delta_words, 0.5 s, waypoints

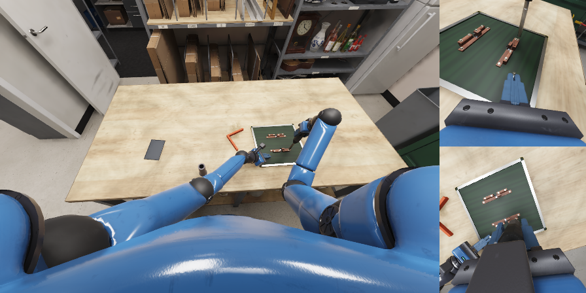R 434 639 466, 4 94 34, 99 0 -11, 37. L 295 802 413, 80 52 29, 34 0 -94, 2. Base. Camera 829, 0 86 52, 100 0 0

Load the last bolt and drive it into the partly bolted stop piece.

R left 103 up 50 away 52 tipaway 0 close 10 L left 70 up 32 away 33 tipaway 2 ccw 2 tipright 5 close 2 B500500500
